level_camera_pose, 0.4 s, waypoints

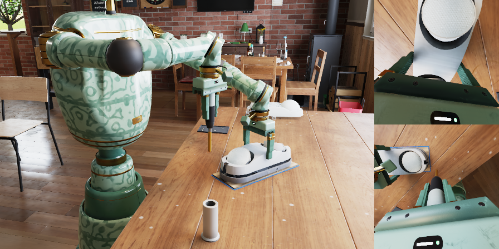R 67 297 973, 0 100 0, -71 0 -70, 30. L 244 462 1057, 1 100 -1, -53 1 84, 103. Base. Camera 542, -1 32 95, 100 2 0
R517574493500600500429500430030 L561615514501600499447501584103 B500500500

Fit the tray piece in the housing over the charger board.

R517574493500600500429500430000 L561617514501600499446501584093
